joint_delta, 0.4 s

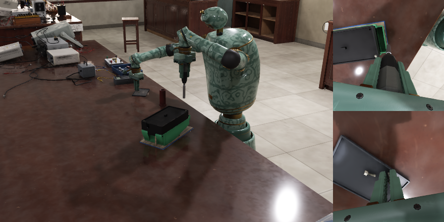R joints 77 53 -70 80 108 -104 31, 565 -380 21, -1 0 -100, 45 -89 -1, 7. L joints 129 60 -90 120 160 -130 39, 418 264 289, 1 1 -100, -94 -34 -1, 29. Torso joints 223. Base. Camera 982 2056 843, -23 -90 -37, -97 25 -1

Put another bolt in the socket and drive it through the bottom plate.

R491519501523499506502501 L501500500500501499501490
